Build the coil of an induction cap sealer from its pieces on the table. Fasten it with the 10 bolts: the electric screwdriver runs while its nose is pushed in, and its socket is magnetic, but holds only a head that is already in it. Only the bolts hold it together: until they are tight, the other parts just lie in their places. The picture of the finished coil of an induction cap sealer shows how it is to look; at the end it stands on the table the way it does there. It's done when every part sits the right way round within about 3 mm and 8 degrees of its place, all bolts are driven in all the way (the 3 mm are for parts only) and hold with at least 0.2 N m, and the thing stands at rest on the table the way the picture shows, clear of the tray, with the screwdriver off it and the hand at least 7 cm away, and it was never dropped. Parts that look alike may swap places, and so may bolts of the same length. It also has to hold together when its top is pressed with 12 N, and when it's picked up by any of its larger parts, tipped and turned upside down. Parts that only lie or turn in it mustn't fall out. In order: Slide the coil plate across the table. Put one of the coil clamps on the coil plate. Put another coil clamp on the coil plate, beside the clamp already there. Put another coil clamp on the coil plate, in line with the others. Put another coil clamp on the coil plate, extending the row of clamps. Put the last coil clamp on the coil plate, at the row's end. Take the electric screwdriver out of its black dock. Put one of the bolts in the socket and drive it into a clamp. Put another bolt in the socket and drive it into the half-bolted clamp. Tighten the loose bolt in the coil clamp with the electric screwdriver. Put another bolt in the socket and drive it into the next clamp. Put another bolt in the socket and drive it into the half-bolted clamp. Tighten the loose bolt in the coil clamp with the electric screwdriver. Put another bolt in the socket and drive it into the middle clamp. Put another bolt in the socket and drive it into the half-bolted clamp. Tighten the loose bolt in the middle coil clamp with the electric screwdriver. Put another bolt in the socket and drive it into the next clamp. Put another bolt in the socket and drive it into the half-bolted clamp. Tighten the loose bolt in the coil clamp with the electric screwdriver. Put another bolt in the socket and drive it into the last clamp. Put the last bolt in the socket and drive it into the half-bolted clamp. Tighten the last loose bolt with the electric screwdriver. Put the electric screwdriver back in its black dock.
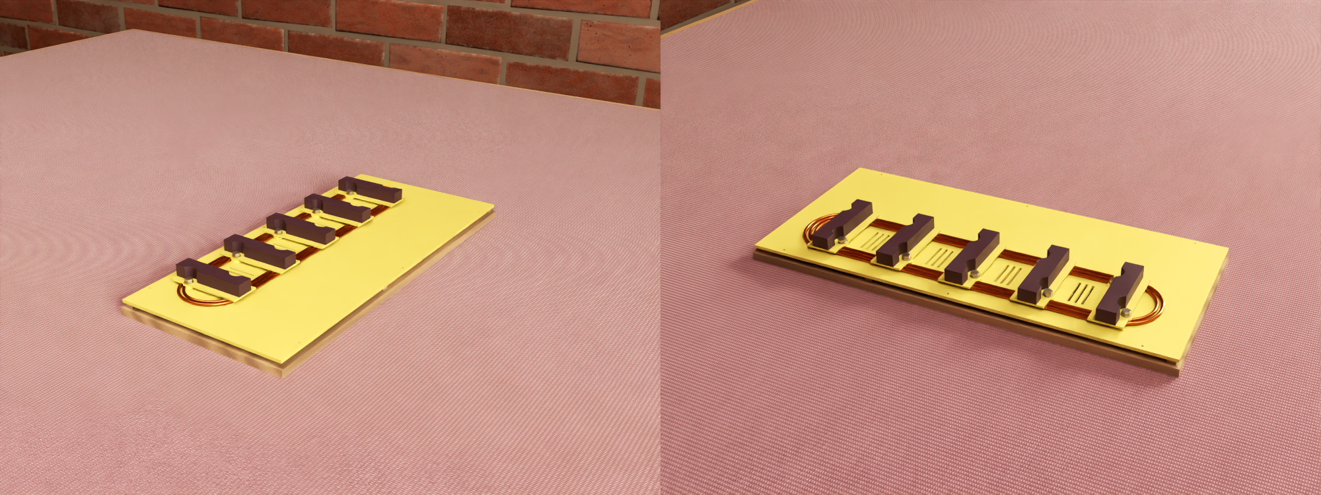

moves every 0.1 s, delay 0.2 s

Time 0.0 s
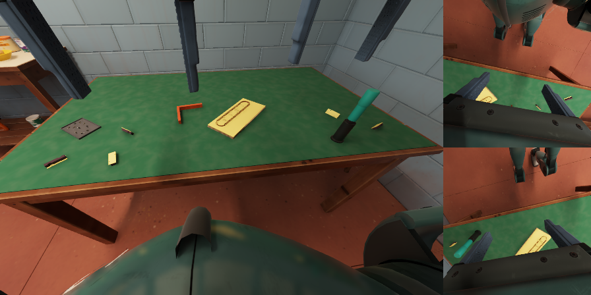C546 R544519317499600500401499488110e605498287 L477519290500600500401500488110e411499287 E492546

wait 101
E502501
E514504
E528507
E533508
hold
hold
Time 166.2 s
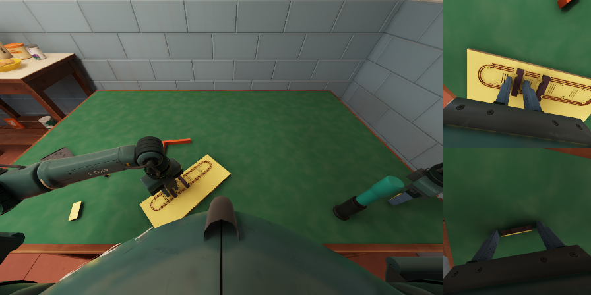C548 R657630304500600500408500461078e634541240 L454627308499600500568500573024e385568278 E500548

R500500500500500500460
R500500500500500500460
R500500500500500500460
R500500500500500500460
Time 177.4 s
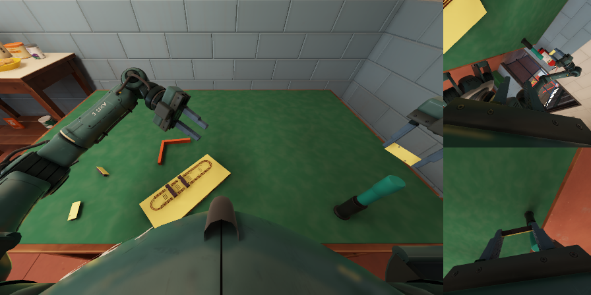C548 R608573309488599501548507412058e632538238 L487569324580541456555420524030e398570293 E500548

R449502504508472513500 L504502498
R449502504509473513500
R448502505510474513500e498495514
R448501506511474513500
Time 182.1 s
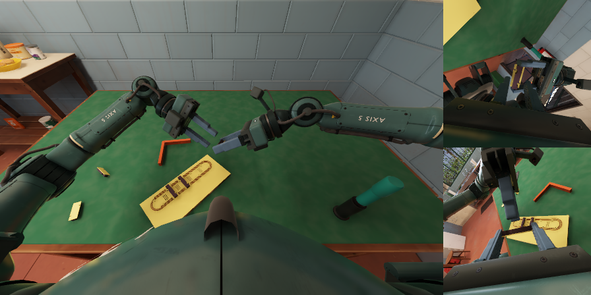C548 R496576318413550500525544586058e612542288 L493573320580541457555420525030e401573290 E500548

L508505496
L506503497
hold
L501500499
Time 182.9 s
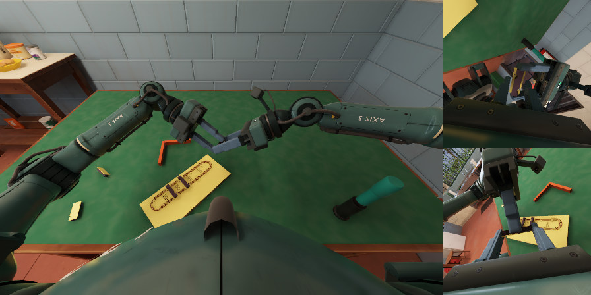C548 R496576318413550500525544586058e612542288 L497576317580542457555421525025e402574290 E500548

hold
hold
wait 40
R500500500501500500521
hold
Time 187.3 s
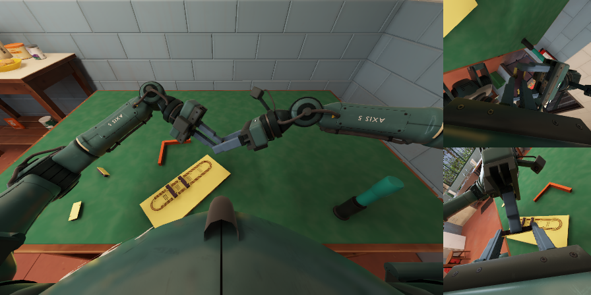C548 R496576318413550500525544586058e612542288 L497576317580542457555420525012e402574290 E500548

hold
hold
hold
hold
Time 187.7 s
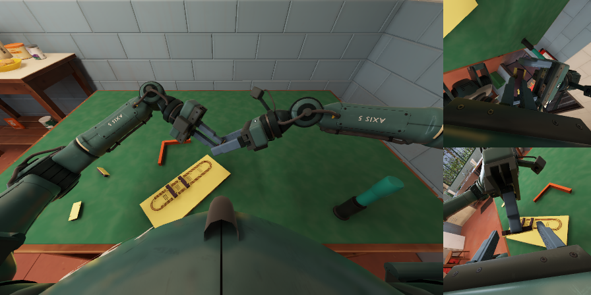C548 R496576318413550500525543587079e612542288 L497576318580542457555421525012e402574290 E500548

R504498500 L496498502
R509494500 L490494505
R516490500 L482493507500500502500
R522487500 L474496507500499506500
R524486500 L470506502499497512500
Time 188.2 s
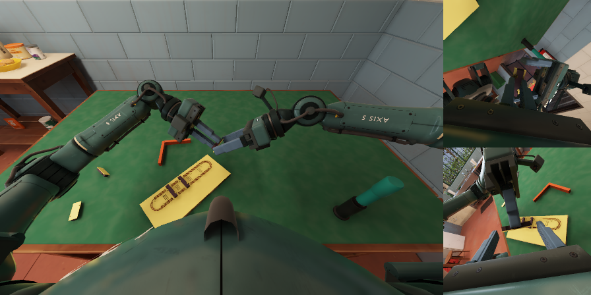C548 R498575318413550500525543587079e614541286 L495574319580542458555421525012e401574290 E500548

R522487500 L469520493499494520500
R518490500 L468531485499491526500
R513493500 L467534482500489528500
R507495500 L468534482501488527500
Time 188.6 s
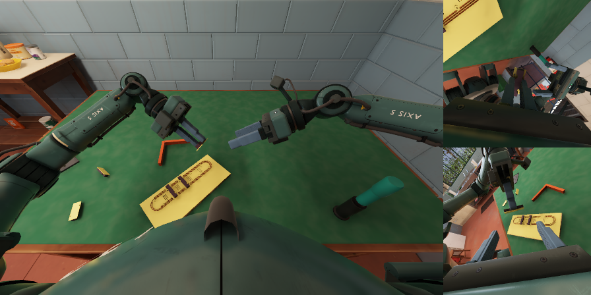C548 R507569318413550500525543587079e620541279 L483577319573555461567432529012e394568287 E500548

L467535482502487527500
L466534482503486526500
L466533482504485526500
L466532482505485525500
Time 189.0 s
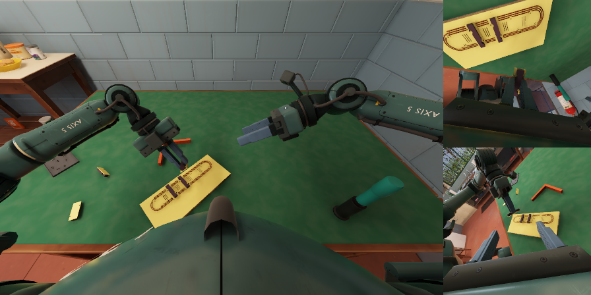C548 R511567318413550500525543587079e622540276 L469592311551582473582462543012e384563279 E500548

L466532483507484525500
L468530484507485522500
L472528486507486519500
L480526490506489514500
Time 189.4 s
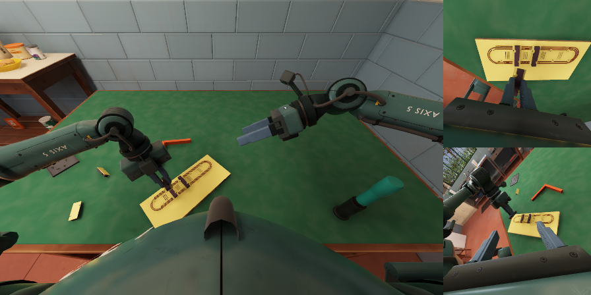C548 R511567318413550500525543587079e622540276 L454607304522597489579489560012e377560272 E500548

L488524494504494508500
L494520497502497504500
L498515499
L500510500
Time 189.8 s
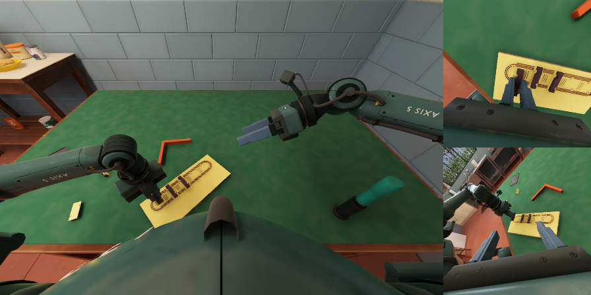C548 R511567318413550500525543587079e622541276 L445618299502600499570499572012e376562268 E500548

hold
hold
hold
hold
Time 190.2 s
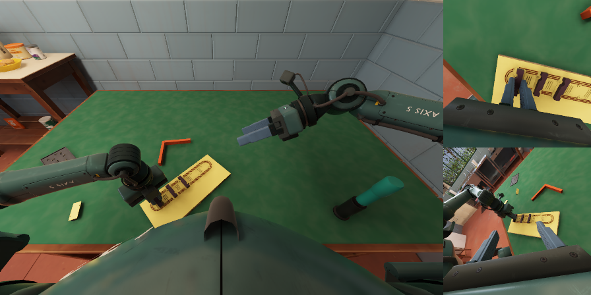C548 R511567318413550500525543587079e622540276 L445623299500600500569500573012e376563267 E500548

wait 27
L500501500
L500502500
L500503500501500500500
L500505500
L500506500
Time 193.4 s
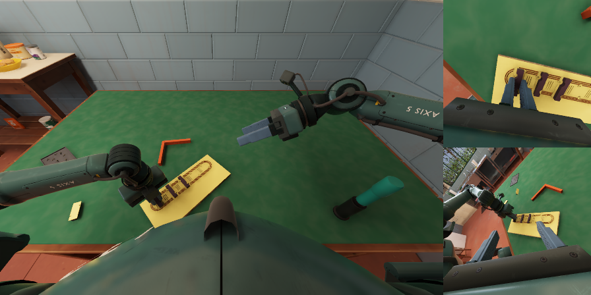C548 R511567318413550500525543587079e622540276 L445623299500600500569500572012e376564267 E500548

L500505500
L500504500
L500503500
L500502500
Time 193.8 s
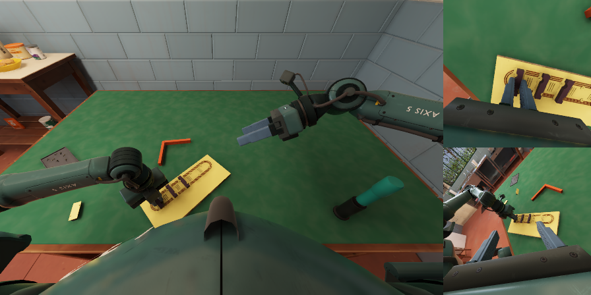C548 R511567318413550500525543587079e622540276 L445626299500600501569499572012e376564267 E500548

hold
L500501500
hold
hold
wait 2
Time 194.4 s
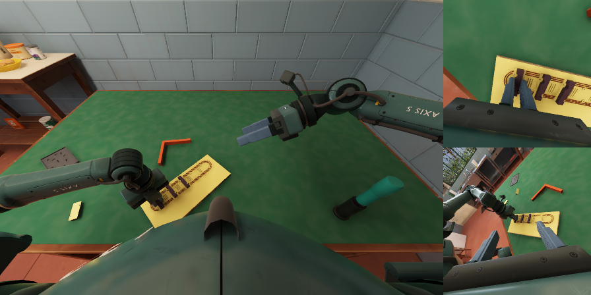C548 R511567318413550500525543587079e622541276 L445626299500600501569499572012e376565267 E500548

Le502514494
Re500497500
hold
hold
hold
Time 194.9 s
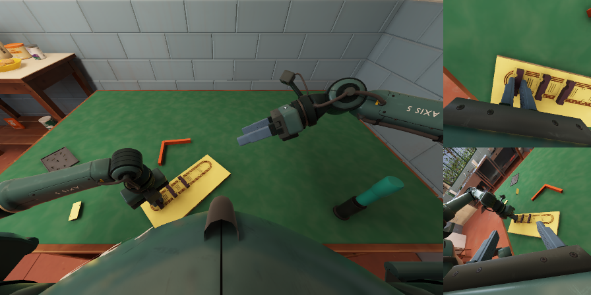C548 R511567318413549500525543587079e622540276 L445626299500600501569499573012e377568265 E500548

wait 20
L500499500
hold
L500499501500501500500
hold
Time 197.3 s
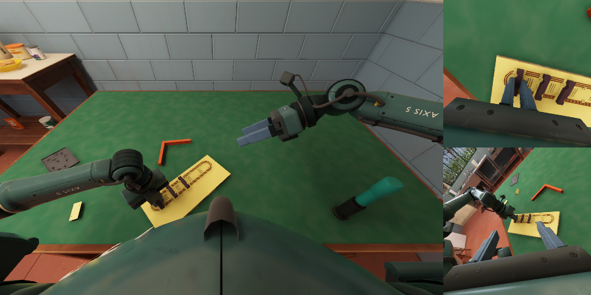C548 R511568318413550500525543587079e622540276 L445627299500600501569499572012e377568265 E500548

hold
L500501500
hold
L500502500
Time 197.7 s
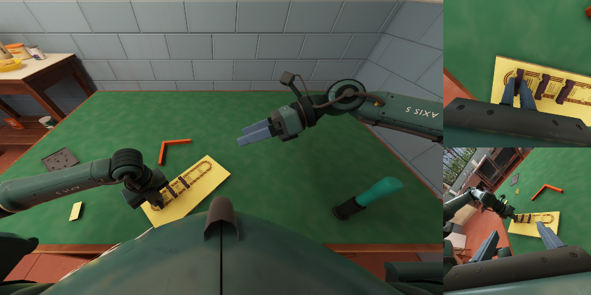C548 R511568318413550500525543587079e622540276 L445627299500600501570499572012e377568265 E500548

hold
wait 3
Le502513495
hold
hold
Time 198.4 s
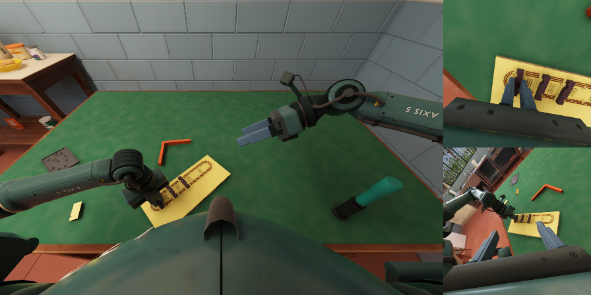C548 R511568318413550500525543587079e622540276 L445627299500600501570499572012e377568265 E500548

hold
hold
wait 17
L500501500500500500515
L500501500500500500512
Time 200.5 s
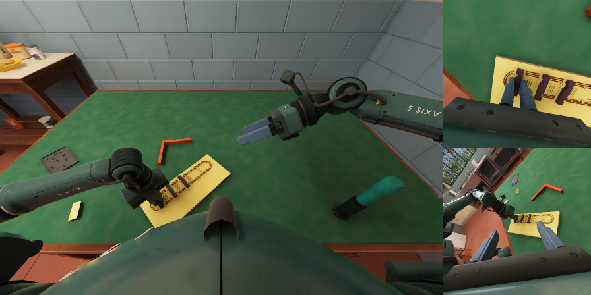C548 R511567318413550500525543587079e622540276 L445626299500600501570499572012e377570264 E500548

hold
hold
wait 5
Le501504498
hold
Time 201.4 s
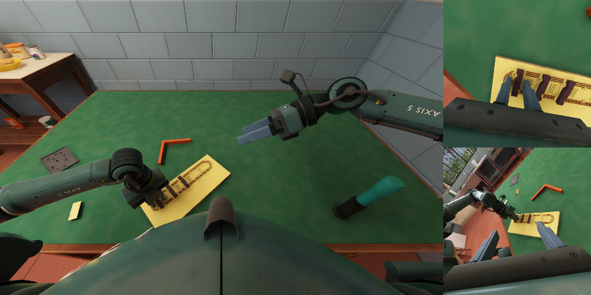C548 R511567318413550500525543587079e622540276 L445626299500600501570499572024e377570264 E500548

hold
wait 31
L500497500
L500490500
L500481499500501500522
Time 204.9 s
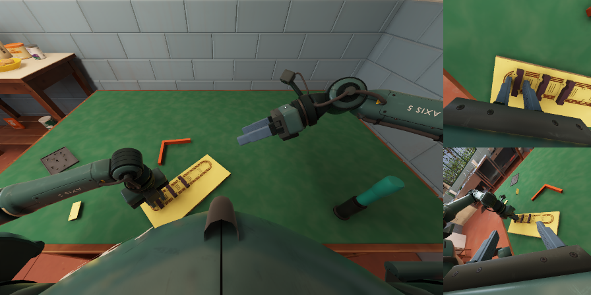C548 R511567318413550500525543587079e622540276 L445626299500600501570499572024e378571264 E500548

L499472497500505500500
L497470495500510500500
L496473491500518500500
L495478489500522501500
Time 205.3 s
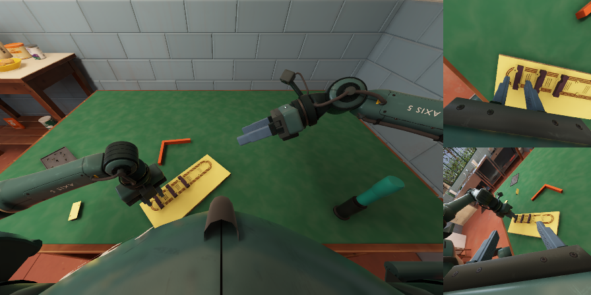C548 R511567318413550500525543587079e622540276 L445619298500600501572499570036e377569265 E500548

L495482489500520501500
L496486491500516500500
L497491494500511500500
L498495497500507500500
